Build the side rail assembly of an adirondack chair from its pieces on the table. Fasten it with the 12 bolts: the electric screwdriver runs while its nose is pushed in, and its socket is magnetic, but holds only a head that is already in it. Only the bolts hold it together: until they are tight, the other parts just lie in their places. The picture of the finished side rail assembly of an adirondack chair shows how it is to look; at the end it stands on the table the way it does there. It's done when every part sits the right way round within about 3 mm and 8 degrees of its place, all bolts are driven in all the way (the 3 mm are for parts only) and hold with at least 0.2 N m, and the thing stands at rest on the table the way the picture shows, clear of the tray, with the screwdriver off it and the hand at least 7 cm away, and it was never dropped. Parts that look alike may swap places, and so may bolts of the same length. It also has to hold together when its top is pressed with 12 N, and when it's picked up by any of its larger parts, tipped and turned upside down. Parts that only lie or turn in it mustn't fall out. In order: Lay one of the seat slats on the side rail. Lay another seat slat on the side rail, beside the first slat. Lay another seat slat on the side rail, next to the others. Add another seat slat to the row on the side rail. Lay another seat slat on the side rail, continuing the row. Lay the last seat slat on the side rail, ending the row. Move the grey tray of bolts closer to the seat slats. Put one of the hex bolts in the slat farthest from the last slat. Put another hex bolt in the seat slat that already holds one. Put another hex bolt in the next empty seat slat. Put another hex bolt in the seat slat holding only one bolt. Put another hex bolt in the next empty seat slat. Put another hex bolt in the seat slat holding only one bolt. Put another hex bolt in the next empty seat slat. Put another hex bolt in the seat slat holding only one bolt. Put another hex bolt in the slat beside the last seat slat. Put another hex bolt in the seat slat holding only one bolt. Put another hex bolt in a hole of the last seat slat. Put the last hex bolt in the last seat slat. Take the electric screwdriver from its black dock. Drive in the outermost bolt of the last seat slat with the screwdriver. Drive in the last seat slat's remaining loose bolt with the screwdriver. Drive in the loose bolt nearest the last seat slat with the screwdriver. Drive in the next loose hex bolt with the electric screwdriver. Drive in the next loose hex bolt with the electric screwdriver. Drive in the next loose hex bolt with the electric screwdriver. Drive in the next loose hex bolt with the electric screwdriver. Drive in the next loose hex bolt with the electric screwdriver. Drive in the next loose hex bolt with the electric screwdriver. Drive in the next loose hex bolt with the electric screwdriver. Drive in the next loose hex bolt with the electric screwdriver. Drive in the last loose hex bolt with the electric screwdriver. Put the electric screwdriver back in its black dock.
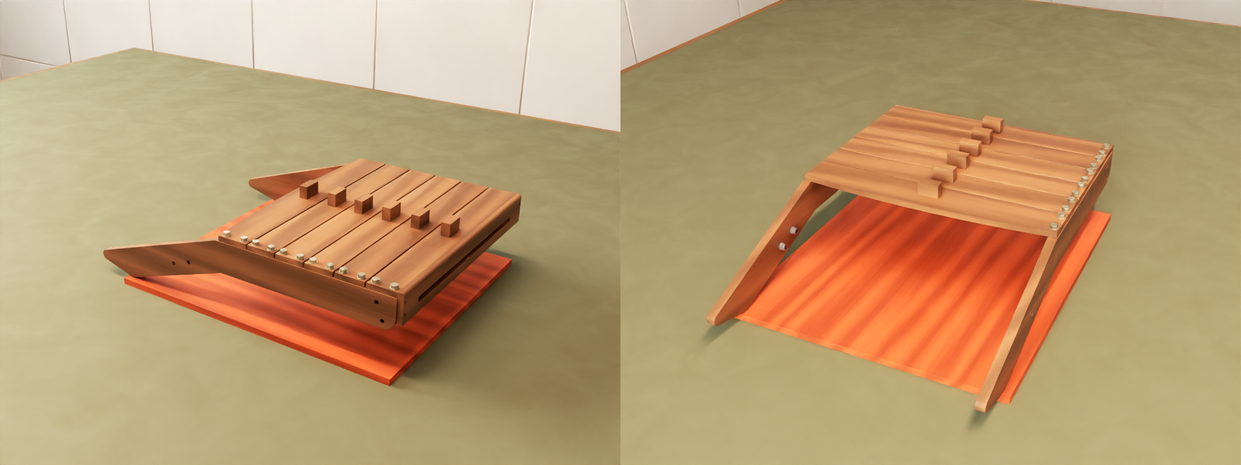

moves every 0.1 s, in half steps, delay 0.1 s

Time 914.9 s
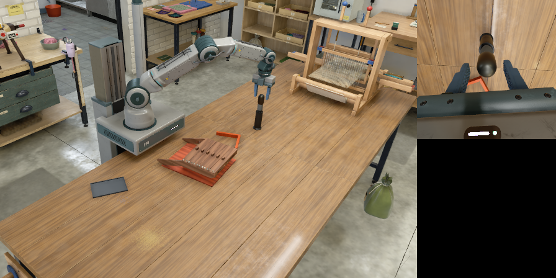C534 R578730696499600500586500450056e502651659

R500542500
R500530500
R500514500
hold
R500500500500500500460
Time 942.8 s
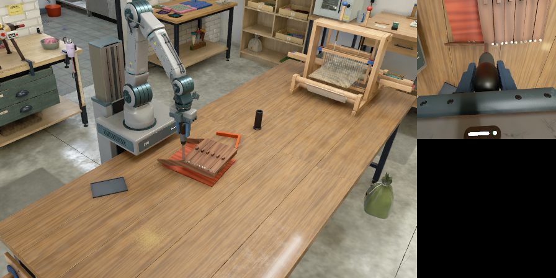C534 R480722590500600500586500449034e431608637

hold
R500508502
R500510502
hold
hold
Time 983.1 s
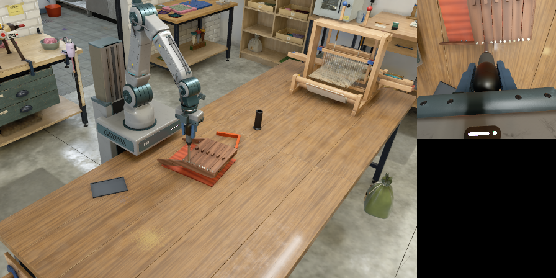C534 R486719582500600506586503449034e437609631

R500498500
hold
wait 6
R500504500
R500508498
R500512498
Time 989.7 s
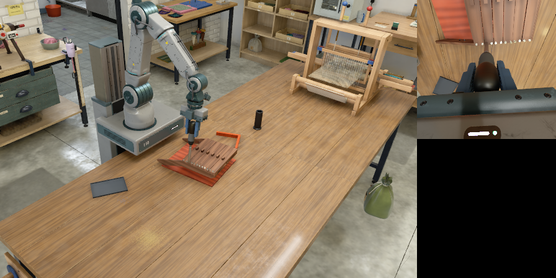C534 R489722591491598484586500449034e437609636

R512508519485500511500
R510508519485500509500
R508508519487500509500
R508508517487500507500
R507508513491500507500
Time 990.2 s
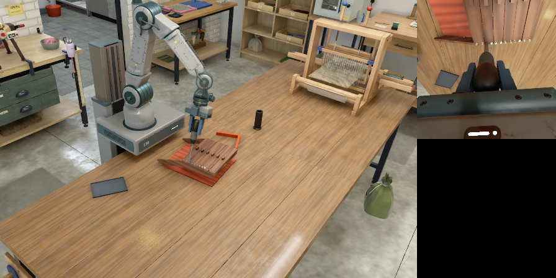C534 R492723595484594471586499449034e441609636

R505506509493500505500
R503504506496500504500
R503500506
R502494504498500502500
R500488500502500500500
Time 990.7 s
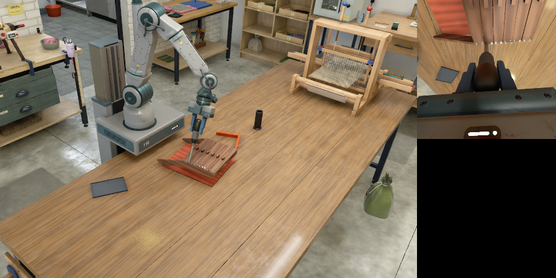C534 R493724597479591465586500449034e444610636

R496480496506500497500
R493478487511500493500
R488476479517500490500
R487480473521500486500
R485484468524500484500
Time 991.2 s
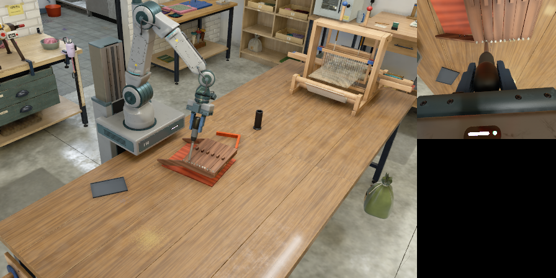C534 R492720596483594471586500449034e439609637

R485490468526500484500
R485494468525500486500
R487496471521500488500
R488498475519500488500
R490498481513500491500
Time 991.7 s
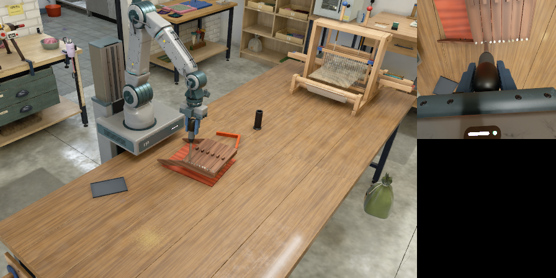C534 R489718588495600492586500449034e435608636

R495500489507500495500
hold
hold
hold
R498498500
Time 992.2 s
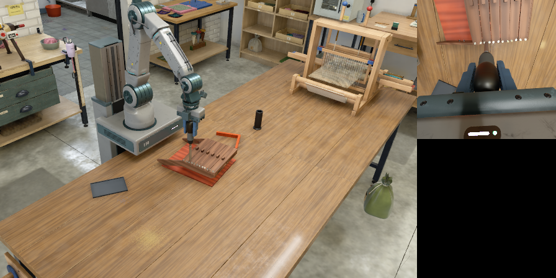C534 R487718585500600498586499449034e435608634

hold
hold
hold
hold
hold
hold
R500498500502500500500
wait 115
R502500502498500500500
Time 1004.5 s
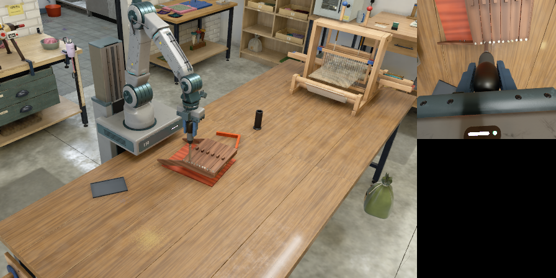C534 R487718585500600499586500449034e435608634

R506500505494500499500
R509500507490500501500
R509500507490500501500
R507500507490500501500
R508500505492500499500
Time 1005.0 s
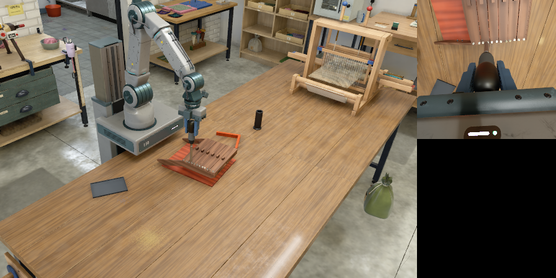C534 R489718586499600493586497449034e434608635

hold
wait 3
R500498502
hold
hold
hold
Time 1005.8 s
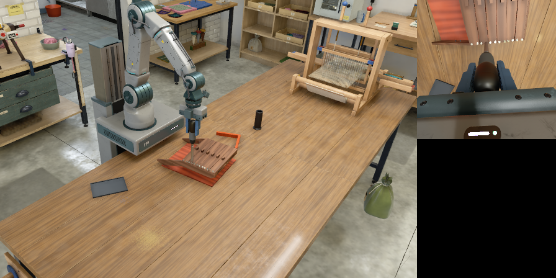C534 R490718587499600490586496449034e434608636

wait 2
R500500500
R498504500
R498510500
R500512498
R500510498
R500510500
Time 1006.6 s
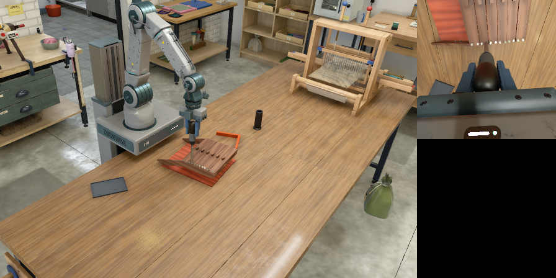C534 R490720587499600490586496449034e435608635

R500510502500500500500
R500510502
R500508500
R500508496506500501500
R499508492508500501500
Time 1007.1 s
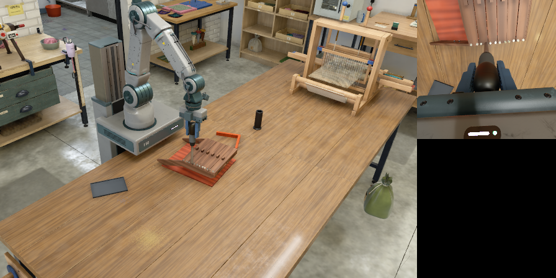C534 R490721587499599489586495449034e436608635

R499508488510500499500
R499508490510500499500
R499508490508500501500
R501508492506500501500
hold
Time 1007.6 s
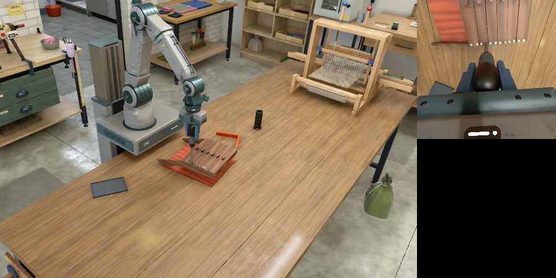C534 R490722584499600496586499449034e438609632

R500508500
R500510500
hold
hold
R500508500
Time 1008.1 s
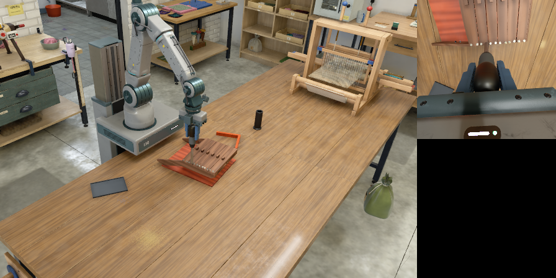C534 R490722584499600498586499449034e438609631

hold
R500508500
hold
R500508498
hold
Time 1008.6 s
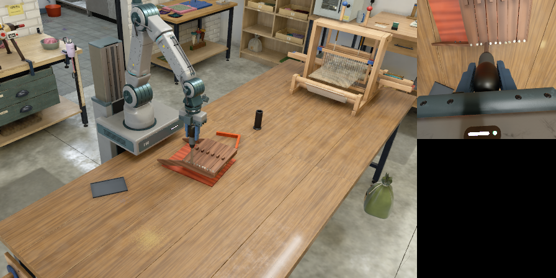C534 R490722584499600498586499449034e438609631

R500510498
hold
hold
R500508500
hold
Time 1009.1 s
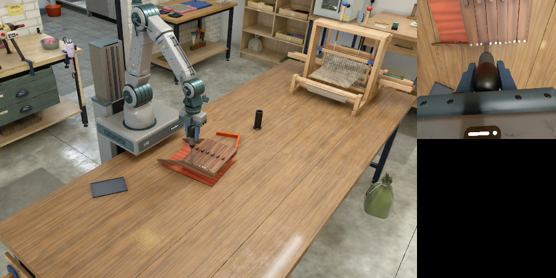C534 R490722584499600498586500449034e439609631

R500508500
hold
R500510498
hold
hold
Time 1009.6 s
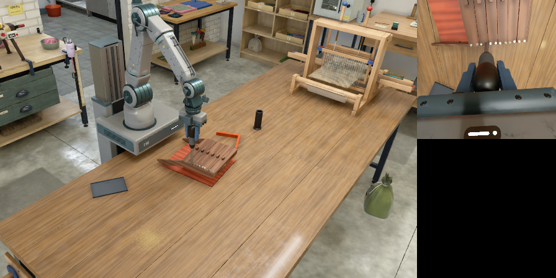C534 R490722584499600498586500449034e439609631

R500508500
hold
R500508500
hold
R500510500
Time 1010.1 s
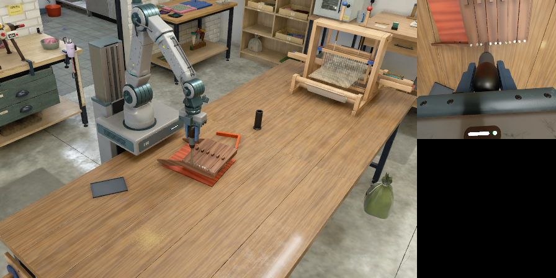C534 R490723584499600498586499450034e439609631

hold
hold
hold
hold
hold
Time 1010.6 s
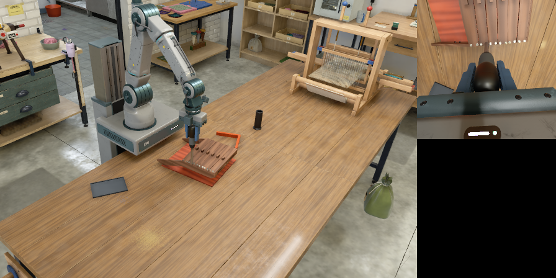C534 R490723584499600498586499449034e439609631

hold
Re499502490
R500504500
R498498500
R500496502498500502500
R504498504494500503500
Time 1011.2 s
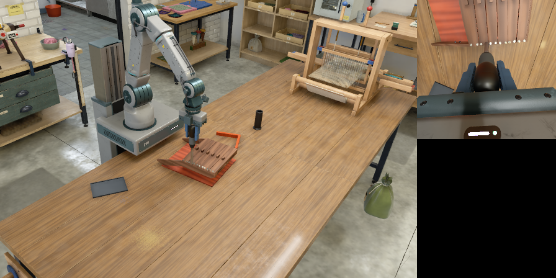C534 R490722584499600497586499449034e437609631

R505502509491500505500
R507502513487500507500
R508502517485500509500
R510504519483500510500
R512504519483500510500
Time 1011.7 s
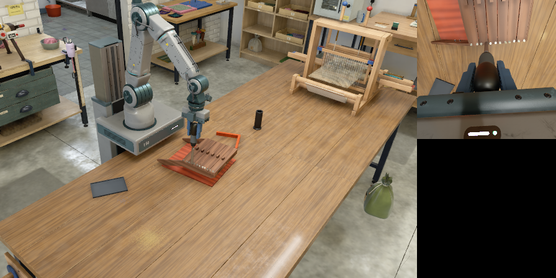C534 R492722587494599488586499449034e438609633

R512504521483500510500
R512506521483500510500
R512506519485500511500
R510506517487500509500
R508506517487500509500
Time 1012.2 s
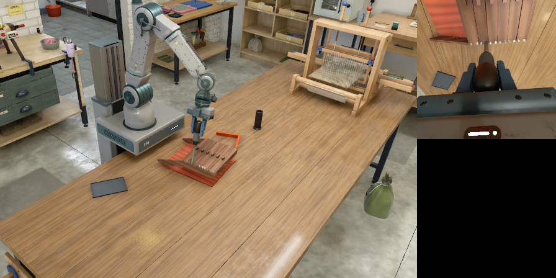C534 R495723592485595473586499449034e442610634

R507508515487498507500
R507506513491500505500
R505504509493500505500
R503502506496500504500
R502498504498500502500
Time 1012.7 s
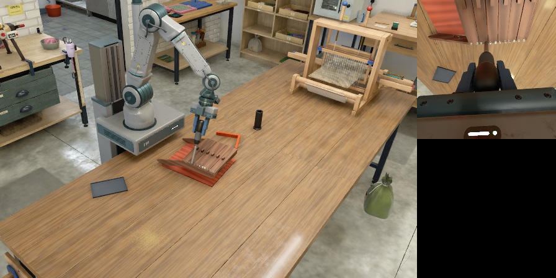C534 R496724596480591464587499450034e446611635

R500492500
R498484498504500498500
R497478494508500497500
R491476485513500493500
R486476477519500488500
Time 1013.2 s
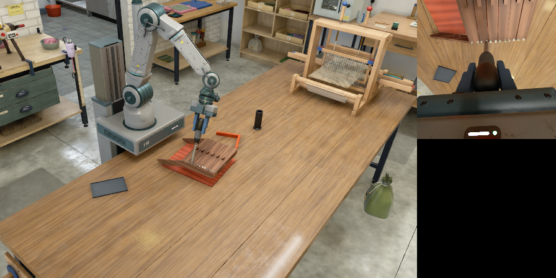C534 R496721595481592467586500450034e444610635

R483482472523500486500
R481486470526502484500
R483492470525502486500
R483494470523500486500
R485498472519500488500
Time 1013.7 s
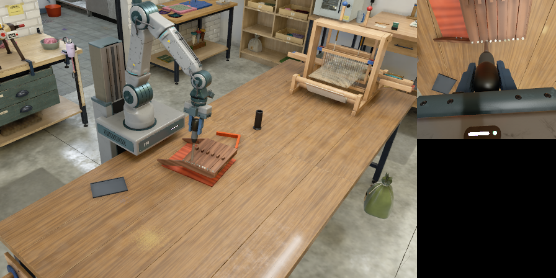C534 R492718588492599487586500449034e437609635

R486500477517500488500
R491500485511500491500
R497498494
hold
hold
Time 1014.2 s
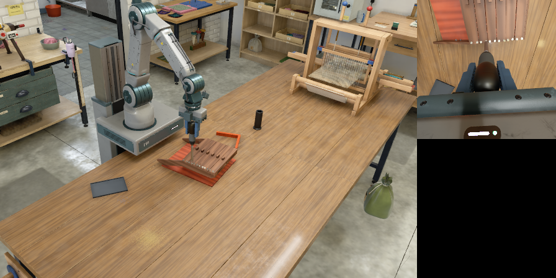C534 R490718584500600497586499449034e436609633

hold
R500498500502500500500
hold
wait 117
R502500498
R506500497
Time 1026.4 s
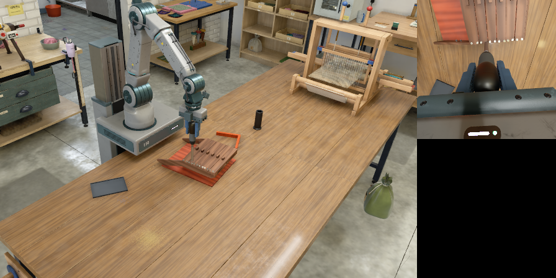C534 R490718584499600498586499449034e436609633

R511502495498500502500
R511502495
R509502495
R506500497
hold
